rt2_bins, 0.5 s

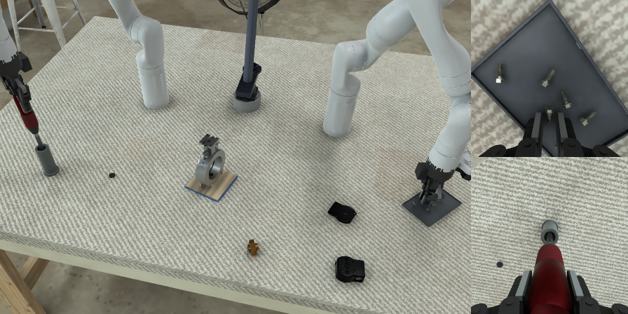R 472 -524 274, 0 0 -100, -50 -87 0, 35. L 333 602 29, 0 0 -100, 99 17 0, 13. Camera 1250 253 989, -69 -16 -70, -23 97 0

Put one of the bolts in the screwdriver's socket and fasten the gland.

0 128 128 149 128 128 128 182 128 128 127 128 128 128 216
